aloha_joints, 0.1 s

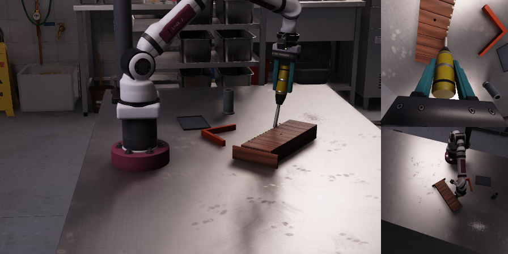R joints -20 43 70 -22 84 -64, 452 173 170, -6 1 -100, -86 51 6, 37. Camera 50 -1636 621, 6 95 -30, 100 -6 -1
[-0.349, 0.742, 1.218, -0.384, 1.460, -1.116, 0.46]

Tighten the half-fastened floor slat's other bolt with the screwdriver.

[-0.378, 0.840, 1.050, -0.484, 1.613, -1.133, 0.34]
